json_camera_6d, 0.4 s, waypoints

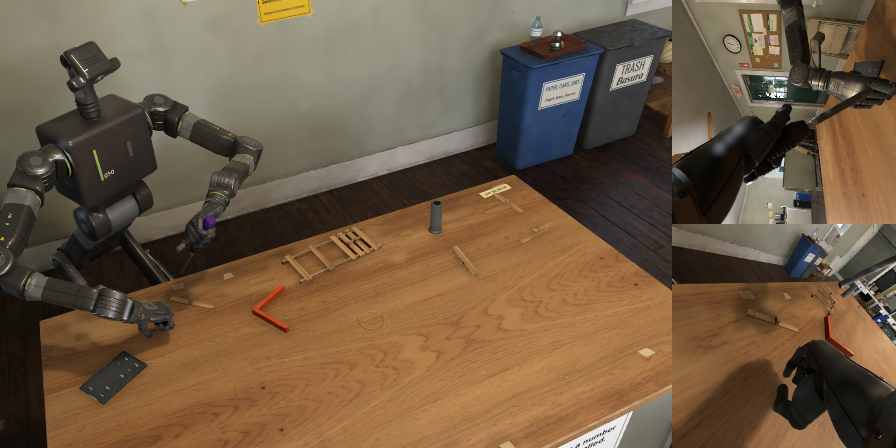R -492 303 1668, 5 80 60, 69 -46 56, 3, tips 17 34 106, 18 60 108, 7 43 74, -10 40 66, -21 39 59. L -338 76 1567, 33 90 -29, 76 -7 64, 0, tips 64 -97 79, 21 -33 80, 5 -28 68, -11 -27 63, -29 -45 75. Base. Camera 2001, -5 -80 -59
{"right": {"position": [-0.492, 0.303, 1.668], "rotation": [-0.726, -0.383, 0.571, 0.686, -0.462, 0.562], "gripper": 0.003, "thumb": [0.017, 0.034, 0.106], "index": [0.018, 0.060, 0.108], "middle": [0.007, 0.043, 0.074], "ring": [-0.010, 0.040, 0.066], "little": [-0.021, 0.039, 0.059]}, "left": {"position": [-0.338, 0.076, 1.567], "rotation": [-0.555, 0.436, 0.709, 0.763, -0.072, 0.642], "gripper": 0.000, "thumb": [0.064, -0.097, 0.079], "index": [0.021, -0.033, 0.080], "middle": [0.005, -0.028, 0.068], "ring": [-0.011, -0.027, 0.063], "little": [-0.029, -0.045, 0.075]}, "base": [0.000, 0.000, 0.000]}

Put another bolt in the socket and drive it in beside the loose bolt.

{"right": {"position": [-0.584, 0.335, 1.642], "rotation": [-0.956, -0.135, 0.261, 0.290, -0.586, 0.757], "gripper": 0.003, "thumb": [0.017, 0.034, 0.106], "index": [0.018, 0.060, 0.108], "middle": [0.007, 0.043, 0.074], "ring": [-0.010, 0.040, 0.066], "little": [-0.021, 0.039, 0.059]}, "left": {"position": [-0.339, 0.076, 1.567], "rotation": [-0.557, 0.432, 0.709, 0.764, -0.070, 0.642], "gripper": 0.000, "thumb": [0.064, -0.096, 0.080], "index": [0.021, -0.034, 0.078], "middle": [0.005, -0.029, 0.065], "ring": [-0.011, -0.028, 0.061], "little": [-0.029, -0.045, 0.074]}, "base": [0.000, 0.000, 0.000]}
